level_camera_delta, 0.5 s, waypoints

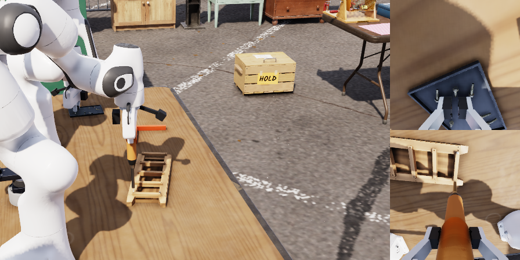R -179 701 1415, 1 100 0, 8 0 -100, 34. L -507 917 2118, 0 100 0, 16 0 99, 7. Camera 940, 1 43 90, 100 -2 0

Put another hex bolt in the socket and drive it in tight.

R500504500500500500466 L500506500500500500501
